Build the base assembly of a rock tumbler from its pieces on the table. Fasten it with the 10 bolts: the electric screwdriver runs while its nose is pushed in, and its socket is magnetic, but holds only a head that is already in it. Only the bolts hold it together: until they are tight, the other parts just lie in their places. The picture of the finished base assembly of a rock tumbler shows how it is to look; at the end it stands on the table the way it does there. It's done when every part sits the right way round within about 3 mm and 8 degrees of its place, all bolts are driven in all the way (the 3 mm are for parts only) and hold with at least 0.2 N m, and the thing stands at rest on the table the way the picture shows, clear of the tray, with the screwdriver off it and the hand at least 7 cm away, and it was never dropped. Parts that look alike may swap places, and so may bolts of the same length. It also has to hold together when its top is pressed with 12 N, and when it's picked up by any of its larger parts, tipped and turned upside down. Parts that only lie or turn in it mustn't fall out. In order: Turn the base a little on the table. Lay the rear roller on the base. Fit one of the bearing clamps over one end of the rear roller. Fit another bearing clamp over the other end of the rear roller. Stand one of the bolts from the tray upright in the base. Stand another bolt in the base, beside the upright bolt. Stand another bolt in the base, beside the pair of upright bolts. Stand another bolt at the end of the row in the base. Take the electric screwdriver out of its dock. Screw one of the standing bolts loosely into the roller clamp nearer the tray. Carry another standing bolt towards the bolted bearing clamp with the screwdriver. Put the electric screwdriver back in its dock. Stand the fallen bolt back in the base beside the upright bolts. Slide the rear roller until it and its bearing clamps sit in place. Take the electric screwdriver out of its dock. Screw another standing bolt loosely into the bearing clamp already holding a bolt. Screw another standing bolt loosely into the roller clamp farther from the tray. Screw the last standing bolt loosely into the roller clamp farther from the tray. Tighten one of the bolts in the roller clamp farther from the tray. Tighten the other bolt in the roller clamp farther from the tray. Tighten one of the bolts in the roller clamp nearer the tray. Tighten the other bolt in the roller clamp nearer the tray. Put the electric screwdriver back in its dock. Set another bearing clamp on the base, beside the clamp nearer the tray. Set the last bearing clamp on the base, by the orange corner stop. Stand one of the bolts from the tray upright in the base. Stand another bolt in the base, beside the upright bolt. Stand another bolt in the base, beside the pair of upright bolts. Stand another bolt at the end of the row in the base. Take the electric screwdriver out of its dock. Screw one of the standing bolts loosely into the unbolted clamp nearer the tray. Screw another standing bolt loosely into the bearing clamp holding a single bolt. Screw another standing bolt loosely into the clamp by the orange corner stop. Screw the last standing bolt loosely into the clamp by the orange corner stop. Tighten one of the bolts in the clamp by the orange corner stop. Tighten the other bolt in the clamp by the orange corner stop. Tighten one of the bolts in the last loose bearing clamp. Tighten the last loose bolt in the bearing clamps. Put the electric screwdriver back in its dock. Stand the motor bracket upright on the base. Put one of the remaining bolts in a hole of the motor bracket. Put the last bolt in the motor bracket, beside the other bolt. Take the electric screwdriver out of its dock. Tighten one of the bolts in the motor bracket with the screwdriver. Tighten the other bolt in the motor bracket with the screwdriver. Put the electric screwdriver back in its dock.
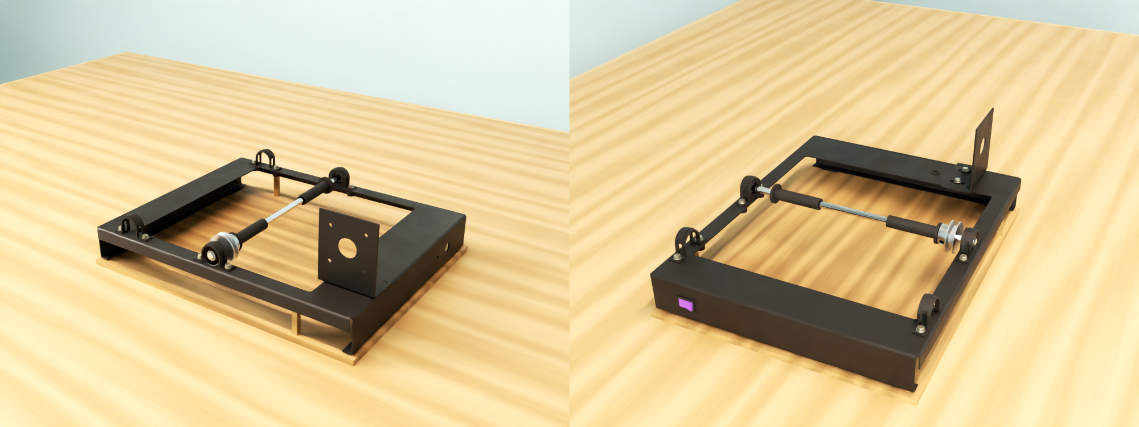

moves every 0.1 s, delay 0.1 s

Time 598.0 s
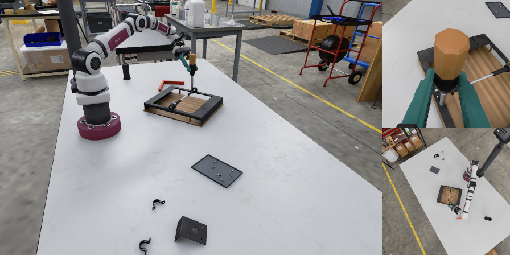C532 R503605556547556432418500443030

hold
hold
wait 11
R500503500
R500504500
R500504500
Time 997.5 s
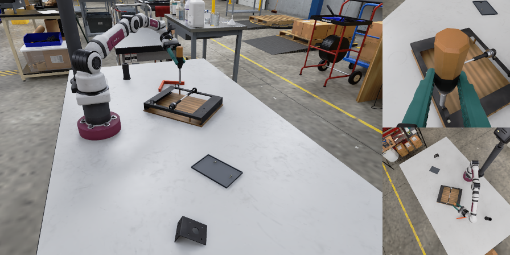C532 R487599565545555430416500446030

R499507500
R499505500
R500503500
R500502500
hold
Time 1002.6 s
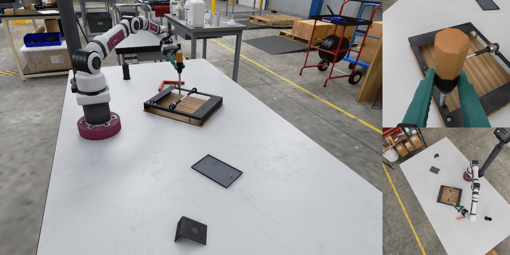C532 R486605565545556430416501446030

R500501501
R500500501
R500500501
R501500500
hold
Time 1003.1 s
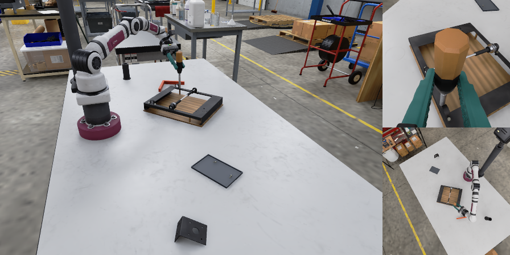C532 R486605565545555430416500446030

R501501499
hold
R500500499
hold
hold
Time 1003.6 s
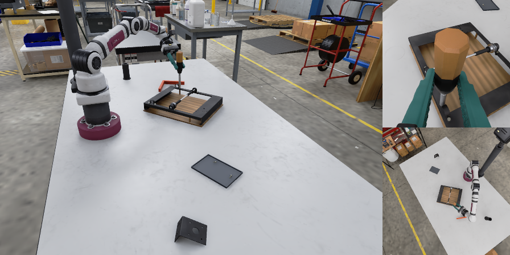C532 R486605565545556430416500446030

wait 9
R500501500
R500502500
R500503500
R500504500
R500504500
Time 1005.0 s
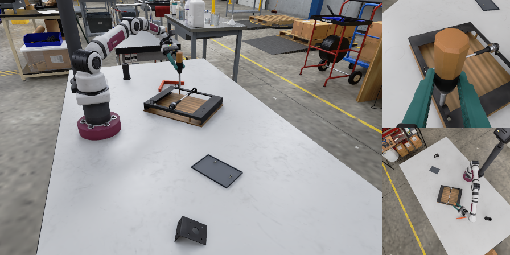C532 R486605565545555430416500446030

hold
R500503499
R501504499
hold
hold
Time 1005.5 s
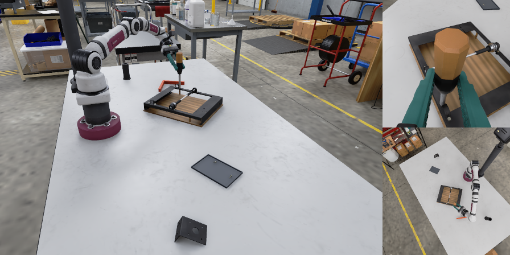C532 R486606565545555430416500446030

hold
hold
hold
hold
R500498500
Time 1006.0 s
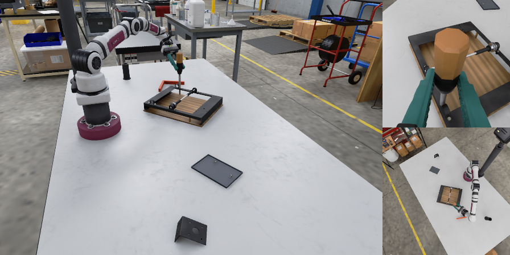C532 R486606565545555430416500446030

R500486500
R500480499
R500485500
R500495500
hold
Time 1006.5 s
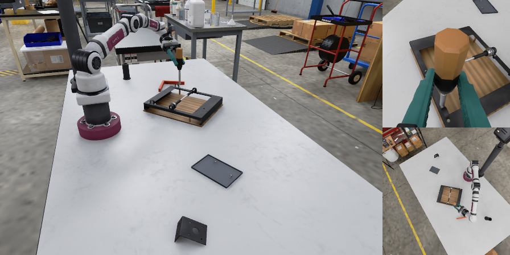C532 R486600565545556430416500446030

hold
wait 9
R500493500
R500482500
R500481500
hold
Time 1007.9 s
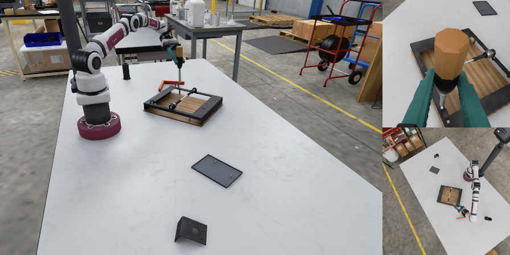C532 R487597565545556430416500446030

R500498499
hold
hold
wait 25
R496501503499500499500
R489504507498500497500
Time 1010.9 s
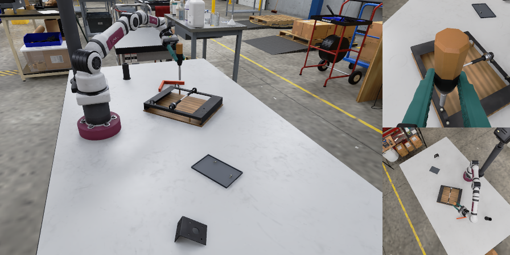C532 R487594565545555430416500446030

R484507508497500496500
R483507508497500496500
R484507507498500496500
R486506506499500496500
R491504504
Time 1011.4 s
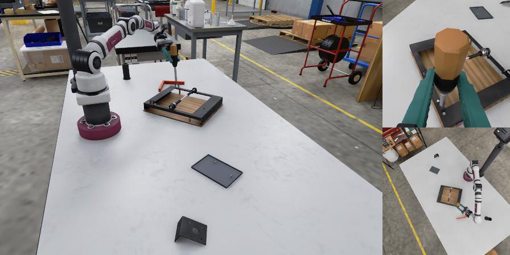C532 R479598569549549428416504446030

hold
hold
hold
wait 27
R499500500
R499504500
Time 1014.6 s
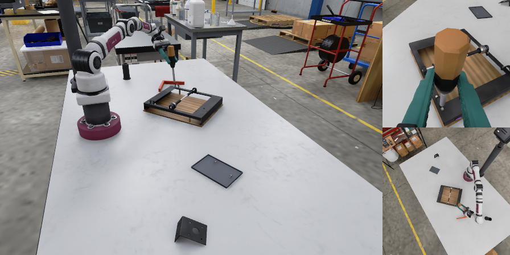C532 R477599570550548428416505446030

R500508501
R500509501
R499508500
R499506500
R500504501
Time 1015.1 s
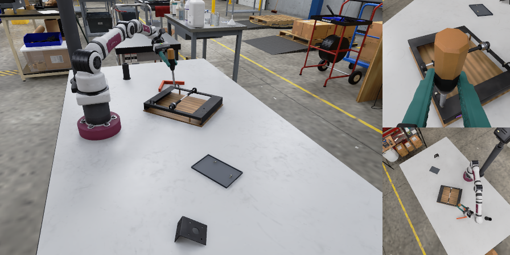C532 R477603570550548428416505446030

R500502501
hold
hold
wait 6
R500501500
R500502500
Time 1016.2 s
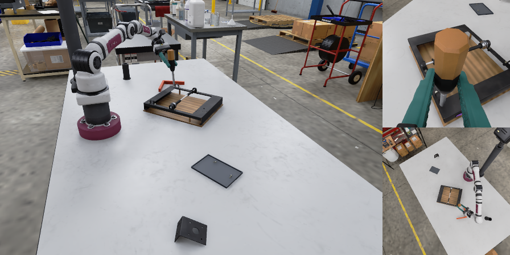C532 R477604570550548428416505446030

R500503499
R500503500
R500503500
R500503500
hold
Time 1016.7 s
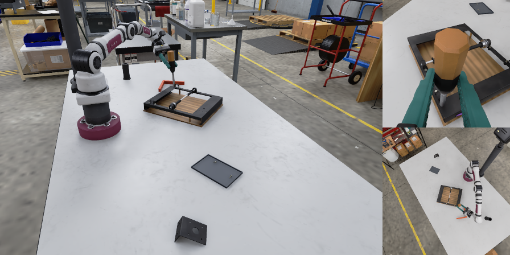C532 R477605570550548428416505446030

hold
hold
R500502500500500500500
R500503500
hold
hold
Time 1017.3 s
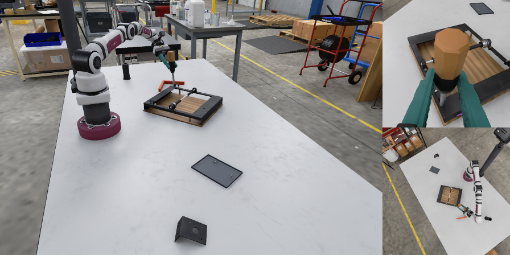C532 R477606570550548428416505445030

hold
R500503500
hold
hold
hold
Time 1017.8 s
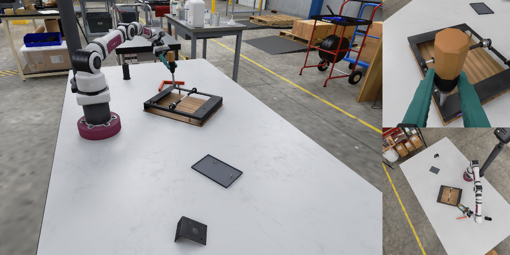C532 R477606570550548428416505445030

R500503500
hold
hold
hold
R500503500
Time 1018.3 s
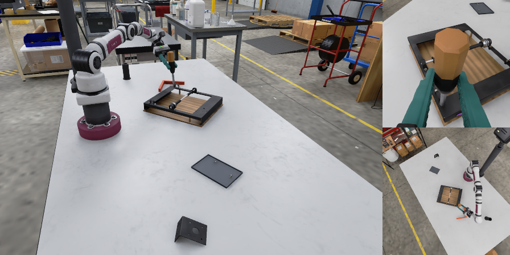C532 R477606570550548428416505445030

hold
hold
R500503500
hold
hold
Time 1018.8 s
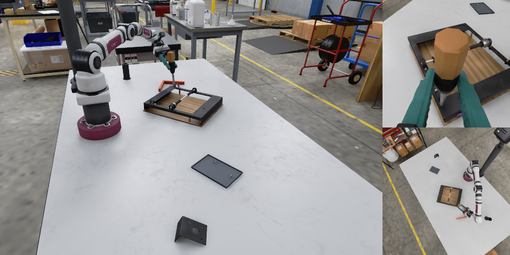C532 R477606570550547428416505445030

R500503500
hold
hold
R500503500
hold
R500504500
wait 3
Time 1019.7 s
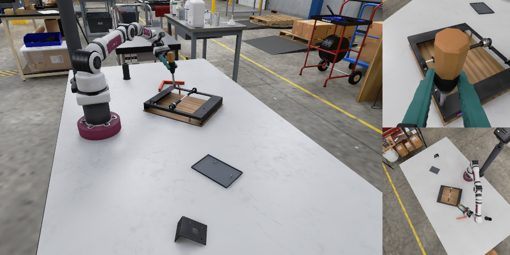C532 R477607570550547428416505445030

hold
hold
hold
hold
hold
